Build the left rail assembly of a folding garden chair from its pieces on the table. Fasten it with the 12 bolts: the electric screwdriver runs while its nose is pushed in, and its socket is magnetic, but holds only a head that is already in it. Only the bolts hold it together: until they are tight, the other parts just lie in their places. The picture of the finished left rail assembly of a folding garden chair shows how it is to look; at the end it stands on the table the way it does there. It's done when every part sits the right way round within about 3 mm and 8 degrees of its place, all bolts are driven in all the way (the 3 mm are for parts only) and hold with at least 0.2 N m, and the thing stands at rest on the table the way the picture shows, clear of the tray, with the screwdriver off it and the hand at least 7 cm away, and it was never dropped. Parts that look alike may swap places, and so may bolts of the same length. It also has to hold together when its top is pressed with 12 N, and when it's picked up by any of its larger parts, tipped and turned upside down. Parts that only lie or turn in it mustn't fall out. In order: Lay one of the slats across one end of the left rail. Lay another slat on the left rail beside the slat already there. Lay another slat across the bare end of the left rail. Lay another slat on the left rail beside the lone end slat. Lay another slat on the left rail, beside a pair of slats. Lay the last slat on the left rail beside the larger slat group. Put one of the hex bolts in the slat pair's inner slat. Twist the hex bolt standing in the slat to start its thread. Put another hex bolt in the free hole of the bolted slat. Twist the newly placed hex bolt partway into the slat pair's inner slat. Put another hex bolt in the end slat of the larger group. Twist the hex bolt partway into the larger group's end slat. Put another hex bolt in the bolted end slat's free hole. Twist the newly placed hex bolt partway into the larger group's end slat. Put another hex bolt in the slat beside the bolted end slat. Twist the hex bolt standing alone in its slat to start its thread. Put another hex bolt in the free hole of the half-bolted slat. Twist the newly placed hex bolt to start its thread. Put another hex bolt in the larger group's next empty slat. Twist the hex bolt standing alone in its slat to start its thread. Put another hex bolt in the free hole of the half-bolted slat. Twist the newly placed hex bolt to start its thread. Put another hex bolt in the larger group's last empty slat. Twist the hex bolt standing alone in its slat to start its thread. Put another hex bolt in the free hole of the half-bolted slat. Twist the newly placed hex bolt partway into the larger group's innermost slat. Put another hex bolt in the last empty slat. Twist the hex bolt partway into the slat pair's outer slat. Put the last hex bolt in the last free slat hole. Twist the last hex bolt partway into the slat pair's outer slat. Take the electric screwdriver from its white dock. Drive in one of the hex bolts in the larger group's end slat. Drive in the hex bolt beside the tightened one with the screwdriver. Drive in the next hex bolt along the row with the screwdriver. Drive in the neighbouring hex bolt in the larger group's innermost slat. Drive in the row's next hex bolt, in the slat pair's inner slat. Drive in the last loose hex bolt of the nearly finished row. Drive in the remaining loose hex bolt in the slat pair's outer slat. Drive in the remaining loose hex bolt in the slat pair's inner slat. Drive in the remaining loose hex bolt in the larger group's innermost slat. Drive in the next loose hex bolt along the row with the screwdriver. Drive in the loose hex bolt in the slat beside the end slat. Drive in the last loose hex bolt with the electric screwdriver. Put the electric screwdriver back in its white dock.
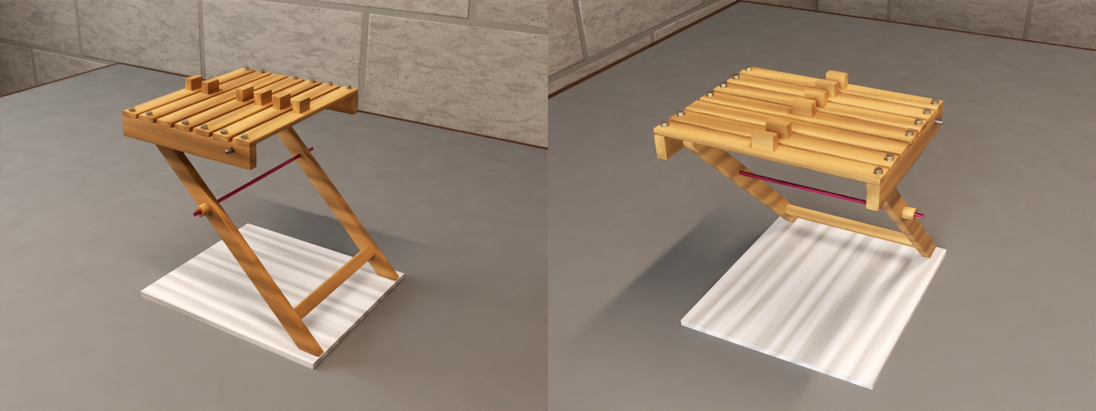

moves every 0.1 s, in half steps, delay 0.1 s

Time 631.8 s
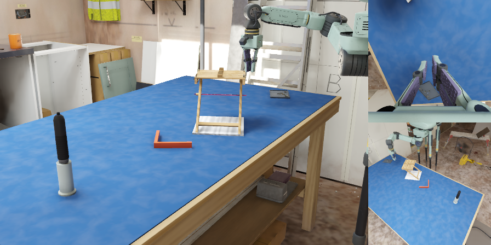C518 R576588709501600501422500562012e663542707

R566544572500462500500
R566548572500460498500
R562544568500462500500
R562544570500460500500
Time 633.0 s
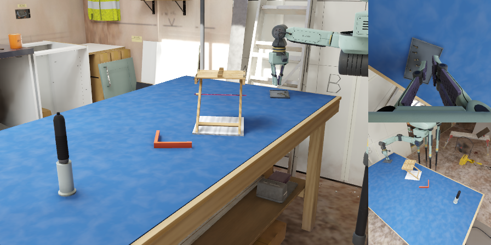C518 R619616756500600499403499477012e692562704

R556532560502466500500
R546528550502472498500
R530520534500482498500
R516514520500488500500
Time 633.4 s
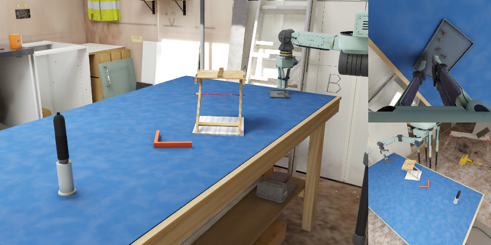C518 R629621766500600499409500458012e693565703

R506506508
hold
hold
R500500500
hold
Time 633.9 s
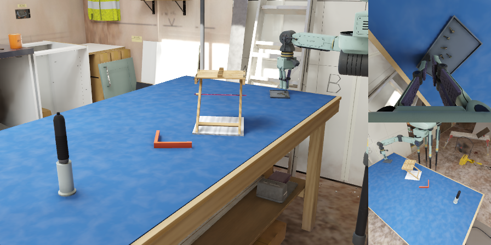C518 R630622767500600499410499456012e693565703

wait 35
R500502500
R500506502502502500500
R500512504502504500500
R498514504502506500500
R498514504
